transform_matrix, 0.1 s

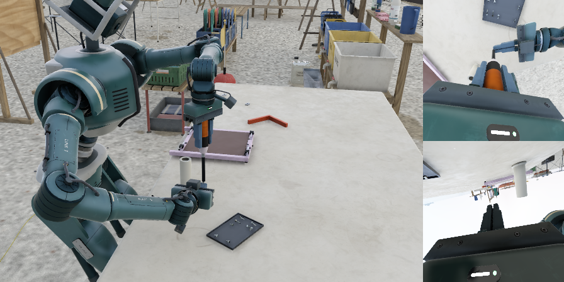R 388 -122 99, 9 97 -23, -100 10 0, 2. L 389 -109 242, 0 0 -100, -54 -84 0, 30. Base. Camera 602 -1196 738, -16 90 -41, 98 17 1
right matrix: -0.022 -0.995 0.093 0.388 -0.231 0.095 0.968 -0.122 -0.973 0.000 -0.232 0.099; gripper: 0.002
left matrix: 0.843 -0.538 -0.001 0.389 -0.538 -0.843 0.002 -0.109 -0.002 -0.001 -1.000 0.242; gripper: 0.030
base: 0.000 0.000 0.000

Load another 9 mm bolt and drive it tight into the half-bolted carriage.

right matrix: -0.022 -0.995 0.093 0.388 -0.229 0.095 0.969 -0.122 -0.973 0.000 -0.231 0.100; gripper: 0.000
left matrix: 0.960 -0.281 -0.002 0.389 -0.281 -0.960 0.001 -0.109 -0.002 -0.001 -1.000 0.241; gripper: 0.000
